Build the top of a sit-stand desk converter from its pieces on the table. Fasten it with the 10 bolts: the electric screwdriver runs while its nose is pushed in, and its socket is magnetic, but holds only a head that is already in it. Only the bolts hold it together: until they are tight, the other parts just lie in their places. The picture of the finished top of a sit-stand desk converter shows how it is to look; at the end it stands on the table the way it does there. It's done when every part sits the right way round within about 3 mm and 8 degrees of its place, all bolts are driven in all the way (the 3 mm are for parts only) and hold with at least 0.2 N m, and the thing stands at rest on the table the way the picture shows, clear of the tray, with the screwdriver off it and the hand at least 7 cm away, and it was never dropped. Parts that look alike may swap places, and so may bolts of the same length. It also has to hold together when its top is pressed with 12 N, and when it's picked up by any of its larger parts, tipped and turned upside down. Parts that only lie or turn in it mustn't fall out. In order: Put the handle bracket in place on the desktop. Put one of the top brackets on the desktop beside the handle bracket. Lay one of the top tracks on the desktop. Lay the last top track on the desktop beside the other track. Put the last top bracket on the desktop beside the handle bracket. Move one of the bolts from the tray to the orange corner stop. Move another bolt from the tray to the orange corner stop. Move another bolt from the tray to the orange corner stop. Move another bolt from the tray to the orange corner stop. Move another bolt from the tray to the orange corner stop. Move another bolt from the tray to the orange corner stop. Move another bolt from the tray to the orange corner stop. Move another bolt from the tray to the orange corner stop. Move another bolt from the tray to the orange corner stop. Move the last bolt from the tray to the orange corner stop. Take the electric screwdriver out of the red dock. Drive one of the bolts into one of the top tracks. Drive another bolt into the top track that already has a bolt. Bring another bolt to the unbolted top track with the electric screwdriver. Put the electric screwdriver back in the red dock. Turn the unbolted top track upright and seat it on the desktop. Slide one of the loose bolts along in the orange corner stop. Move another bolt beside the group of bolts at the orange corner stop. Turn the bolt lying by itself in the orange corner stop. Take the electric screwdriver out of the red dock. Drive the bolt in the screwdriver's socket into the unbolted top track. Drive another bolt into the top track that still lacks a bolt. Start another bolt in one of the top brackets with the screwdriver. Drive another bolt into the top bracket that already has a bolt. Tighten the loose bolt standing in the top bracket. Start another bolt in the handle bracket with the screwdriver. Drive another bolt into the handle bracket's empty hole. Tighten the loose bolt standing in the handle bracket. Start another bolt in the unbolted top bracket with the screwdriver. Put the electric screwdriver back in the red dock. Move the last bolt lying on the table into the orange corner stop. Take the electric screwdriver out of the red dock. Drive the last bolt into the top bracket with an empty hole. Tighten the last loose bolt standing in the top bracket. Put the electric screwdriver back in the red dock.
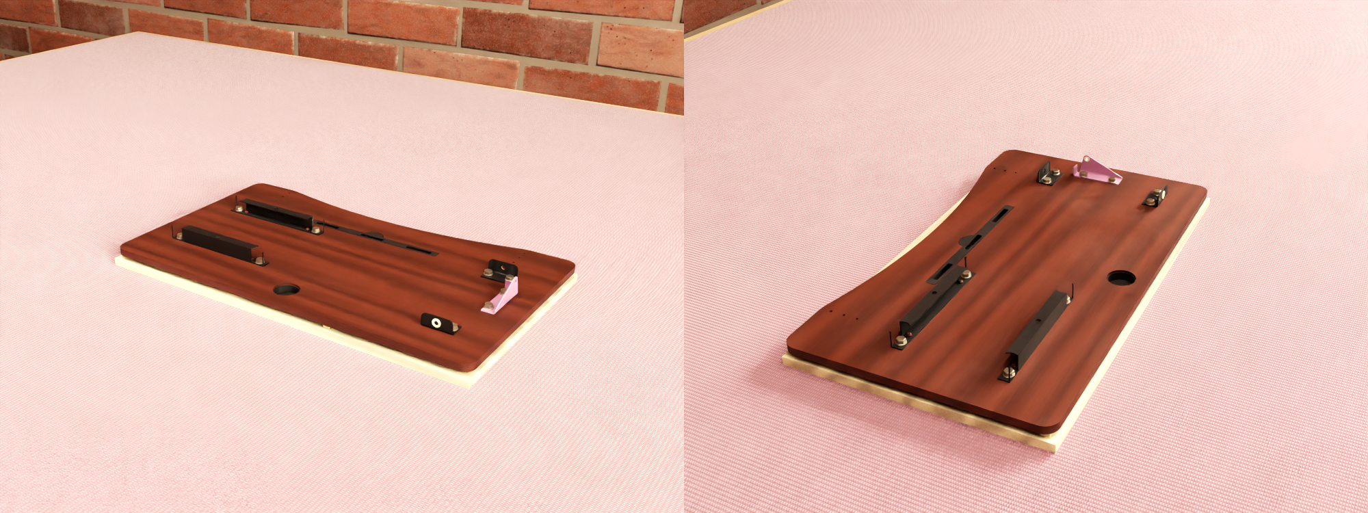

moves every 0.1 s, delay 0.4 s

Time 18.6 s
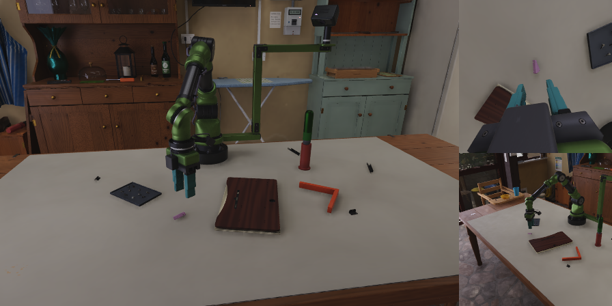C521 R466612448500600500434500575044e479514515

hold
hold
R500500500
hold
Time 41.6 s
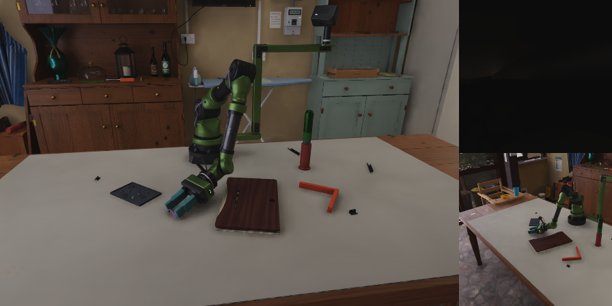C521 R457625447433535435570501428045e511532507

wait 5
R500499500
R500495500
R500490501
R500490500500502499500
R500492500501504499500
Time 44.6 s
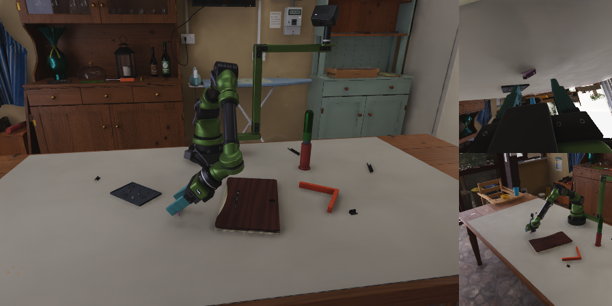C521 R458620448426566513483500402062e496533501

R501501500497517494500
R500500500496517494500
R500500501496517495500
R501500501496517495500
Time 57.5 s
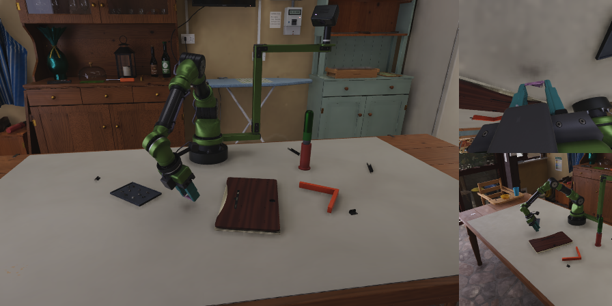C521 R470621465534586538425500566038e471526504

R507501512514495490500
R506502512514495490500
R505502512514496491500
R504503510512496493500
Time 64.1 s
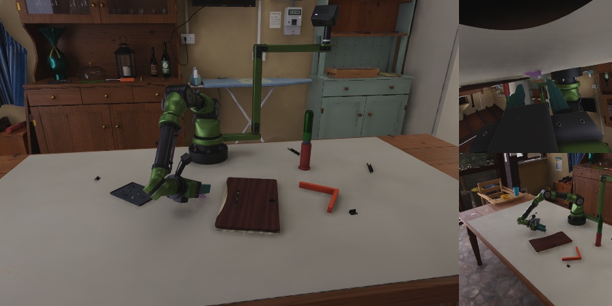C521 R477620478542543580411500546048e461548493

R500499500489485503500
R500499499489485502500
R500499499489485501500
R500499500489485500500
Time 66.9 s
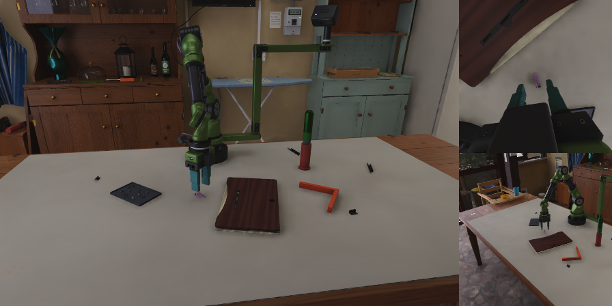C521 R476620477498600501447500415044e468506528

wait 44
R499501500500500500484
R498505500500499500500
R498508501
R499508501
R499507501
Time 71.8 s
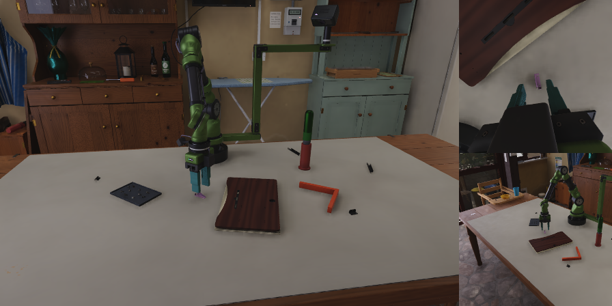C521 R477621477500600500449500414044e467506528

R499507501
R500506500
R500506500
R500505500
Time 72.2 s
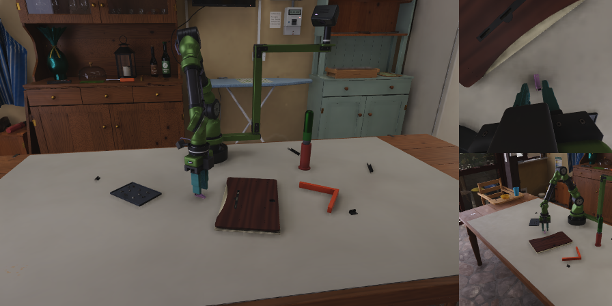C521 R476624477500600500449500414028e467507527

hold
R500500500500499500472
hold
hold
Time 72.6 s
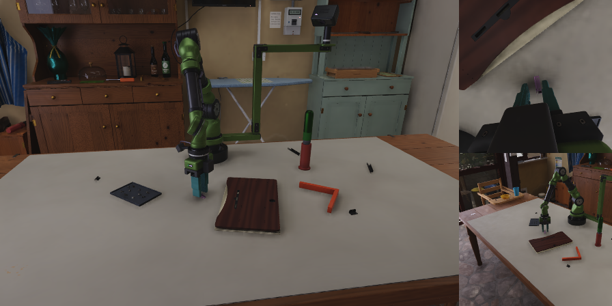C521 R476627477500600500449500414028e466508525

hold
hold
hold
hold
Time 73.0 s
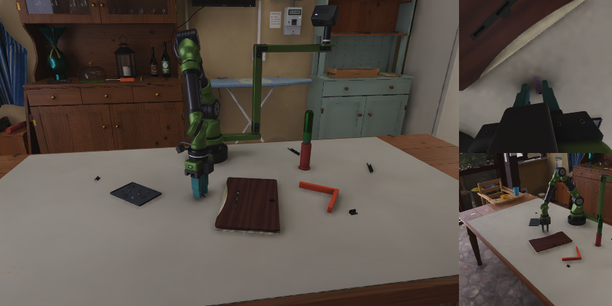C521 R476627478500600500450500413028e466508524

hold
hold
hold
hold
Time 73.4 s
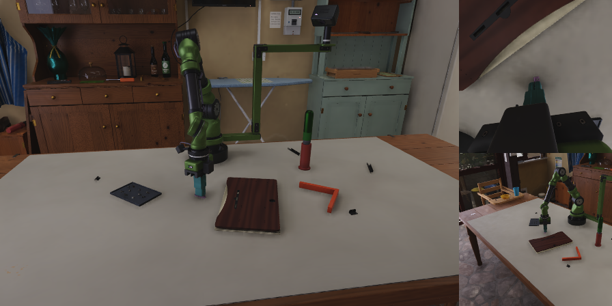C521 R476627477500600500450500413000e466508524

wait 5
R500497500
R500492500
R502488502
R507486504500499500500
R516486508500496500500
R526487512500493500500
R534489516500491500500
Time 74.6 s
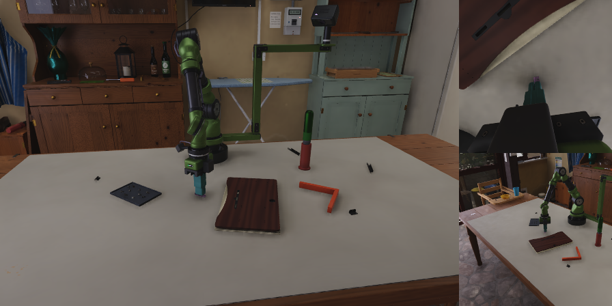C521 R476626477500600500450500413000e466508525

R539491519500490500500
R542494520500489500500
R544497521500488500500
R543500522501489500500
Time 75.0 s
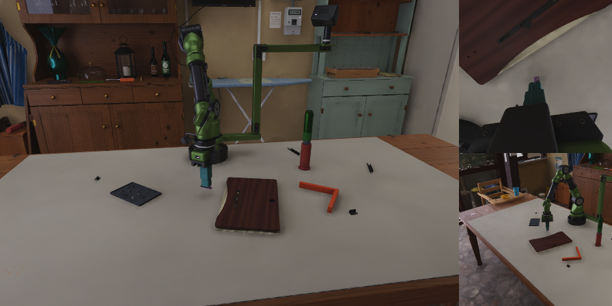C521 R483620481500600499455499411000e470504531

R541501521501489500500
R536503519500490499500
R530506514500492499500
R521507510500495500500
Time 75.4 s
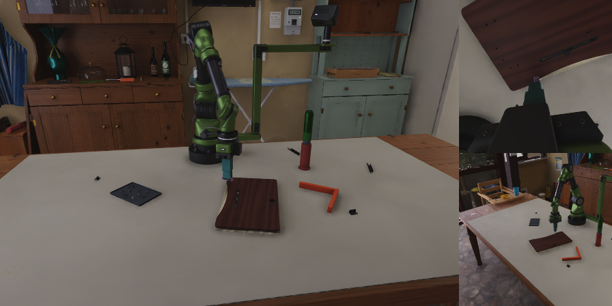C521 R501617489500600499471499404000e477502536

R513506506500497500500
R506504503
hold
hold
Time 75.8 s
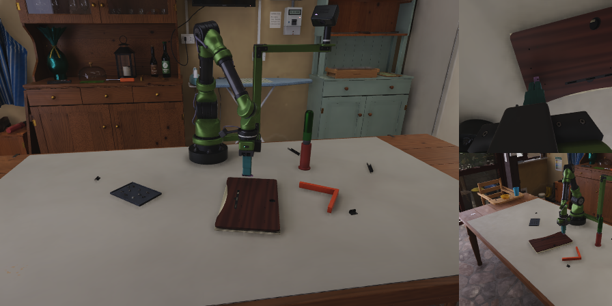C521 R517618497500600499485499401000e482502535

hold
hold
hold
hold
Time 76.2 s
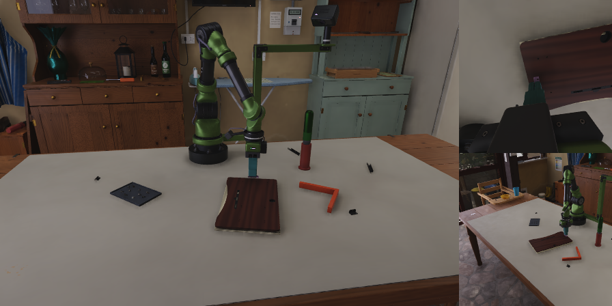C521 R521620499500600499488499401000e484503533

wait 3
R500501500
R499504499
R498507499
R499507499
R500506500
R500504500
R500503500
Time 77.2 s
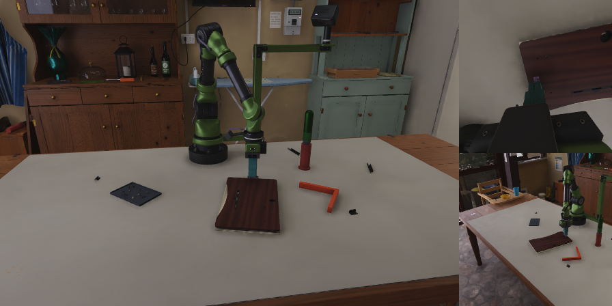C521 R521621499500600499488499401000e483504532

hold
hold
hold
hold
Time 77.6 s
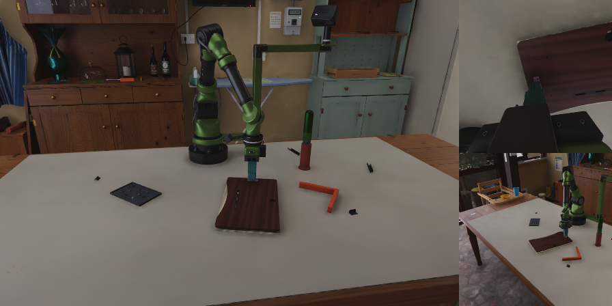C521 R520623498500600500488500401000e484505530

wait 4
R500501500500499500514
R500501500500499500508
hold
hold
R500500500
R500496500
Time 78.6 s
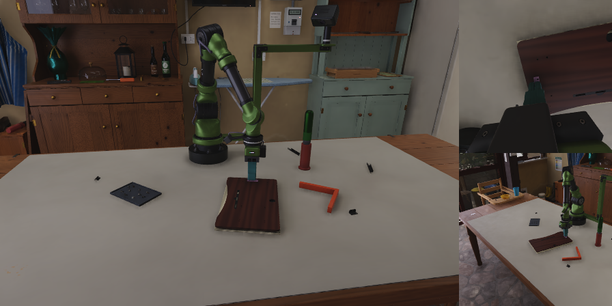C521 R520624498500600499488499401000e484505530

R500492500500501500540
R500488500500501500540
R500485500500500500540
R500485500500500500536
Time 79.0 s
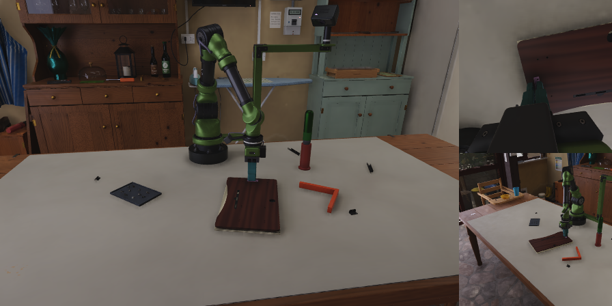C521 R520624498500600500488500401007e484505530

R500488500
R500492500
hold
hold
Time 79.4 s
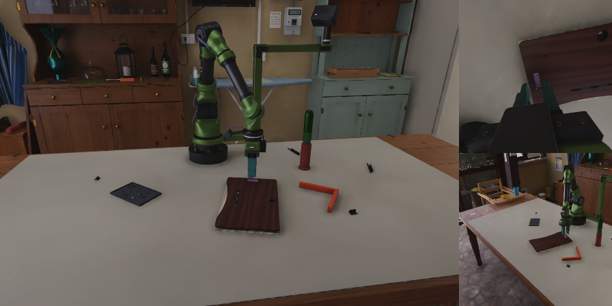C521 R520618498500600499488499401035e483503534

hold
Re505499503
hold
hold
hold
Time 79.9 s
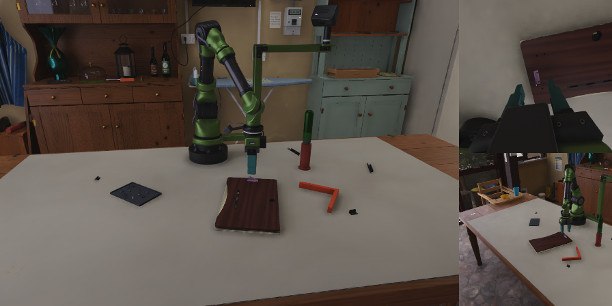C521 R520615498500600499488499401050e482501537

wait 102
R502499499
R505495496500502499500
R511491493500504498500
R519489488500508497500
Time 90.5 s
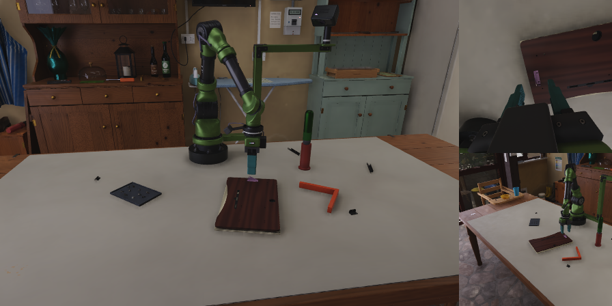C521 R520615498500600499488499401050e484501538

R527490484499512497497
R533492480499515496507
R537495477498516495500
R538497475498517495500
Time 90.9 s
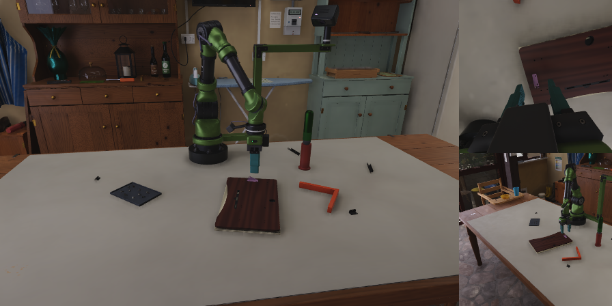C521 R524612496502600499483500401050e484501538

R539499474497518495500
R540500474497518495500
R540500473497517495500
R539500472496517495500
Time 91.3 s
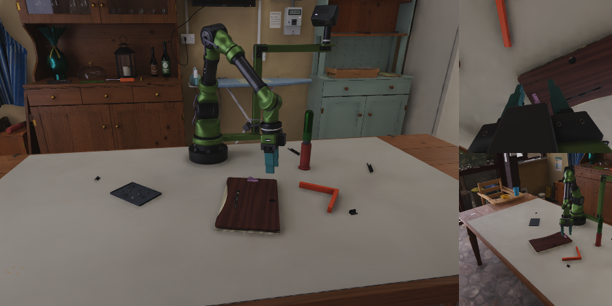C521 R538609486507600496461500408047e488504531

R538501472495518495500
R539502472496518496500
R541502473496517496500
R540505473495518496500
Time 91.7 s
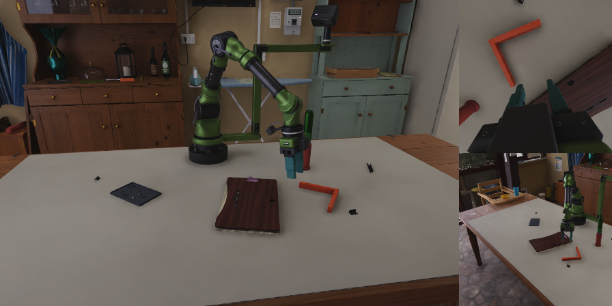C521 R556609474512599490438500422047e497510523

R538507473495518497500
R538509473495517497500
R536511475494516497500
R531513478495514498500
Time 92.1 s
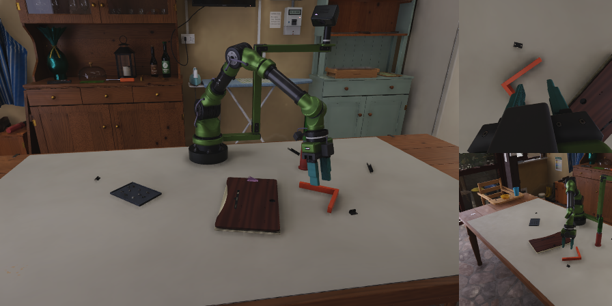C521 R573610462514597481419500441047e509519518

R524514482496511499500
R514514489497506499500
R506512495499503499500
R502507497
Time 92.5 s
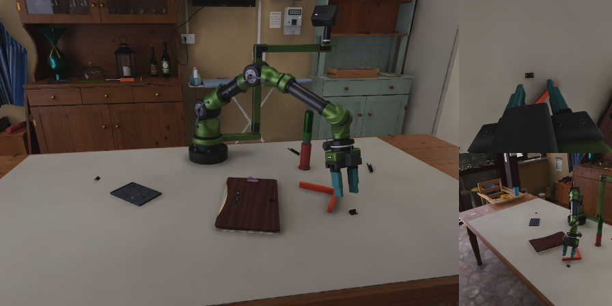C521 R589615451511595470407500464047e524534515

hold
hold
hold
hold
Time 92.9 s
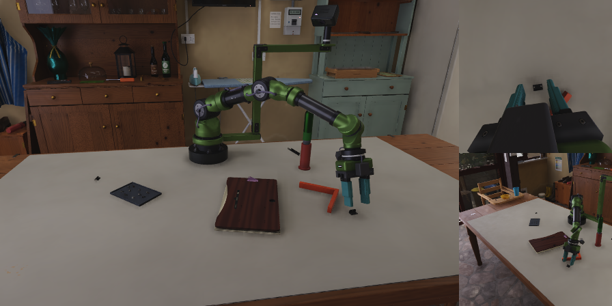C521 R594620447509594467404500473047e531546514

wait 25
R499501500499500500485
R499505499
R499508499500500500500
R498509499
R498508499
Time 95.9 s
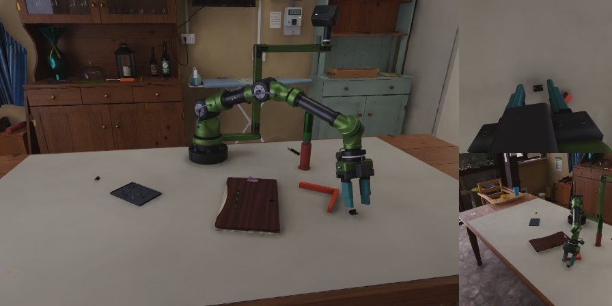C521 R594620447509594467404500473047e531547514

R499506500
R500506500
R500506500
R500505500
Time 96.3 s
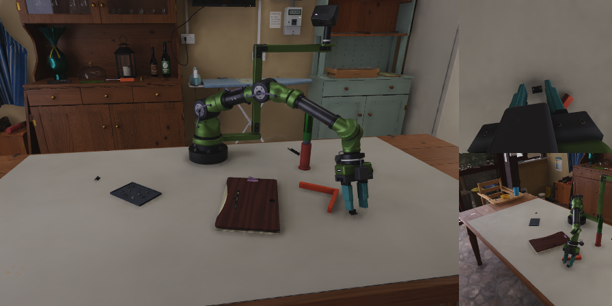C521 R594623446509594467404500473032e531547514

R500505500
R500504500
R500502500
hold
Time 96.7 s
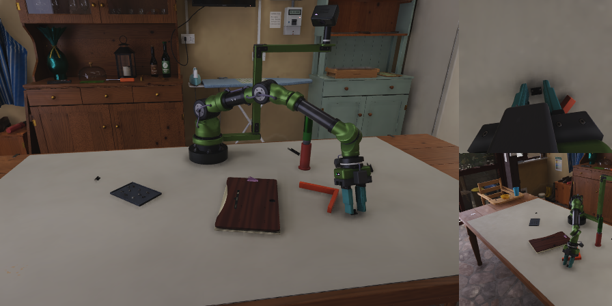C521 R593626446509594467404500473032e531549513

hold
hold
hold
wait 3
R500501500
